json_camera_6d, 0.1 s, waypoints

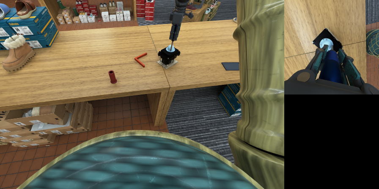R 218 -402 803, -1 57 82, -36 76 -54, 31. Base. Camera 656, 0 -59 -81
{"arm": {"position": [0.218, -0.402, 0.803], "rotation": [0.932, 0.299, -0.203, -0.361, 0.763, -0.536], "gripper": 0.031}, "base": [0.000, 0.000, 0.000]}

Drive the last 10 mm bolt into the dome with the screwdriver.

{"arm": {"position": [0.217, -0.402, 0.802], "rotation": [0.932, 0.298, -0.204, -0.361, 0.763, -0.536], "gripper": 0.000}, "base": [0.000, 0.000, 0.000]}
